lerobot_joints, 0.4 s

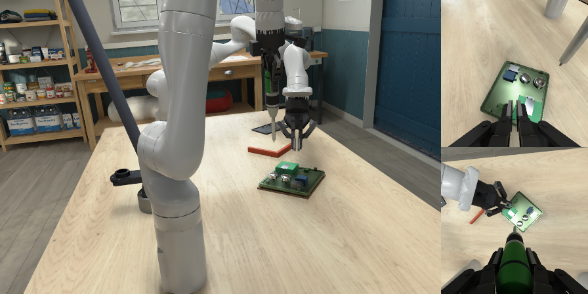R joints 33 16 -19 88 3 69 -52, 356 20 1079, 6 14 -99, 1 -99 -14, 37. L joints -31 71 -76 101 36 50 64, 451 84 868, -23 -59 -78, -94 35 1, 6. Camera 70 -945 1265, 12 93 -34, 99 -16 -7
{"right_j1.pos": 33.2, "right_j2.pos": 15.8, "right_j3.pos": -19.1, "right_j4.pos": 87.7, "right_j5.pos": 2.6, "right_j6.pos": 68.8, "right_j7.pos": -51.8, "right_grip.pos": 44, "left_j1.pos": -30.8, "left_j2.pos": 70.5, "left_j3.pos": -75.8, "left_j4.pos": 100.7, "left_j5.pos": 36.1, "left_j6.pos": 50.0, "left_j7.pos": 63.7, "left_grip.pos": 7}

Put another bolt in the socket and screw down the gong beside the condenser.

{"right_j1.pos": 34.4, "right_j2.pos": 24.5, "right_j3.pos": -16.8, "right_j4.pos": 87.3, "right_j5.pos": 7.0, "right_j6.pos": 67.7, "right_j7.pos": -52.2, "right_grip.pos": 33, "left_j1.pos": -22.4, "left_j2.pos": 71.1, "left_j3.pos": -69.0, "left_j4.pos": 100.6, "left_j5.pos": 40.3, "left_j6.pos": 42.2, "left_j7.pos": 58.8, "left_grip.pos": 9}
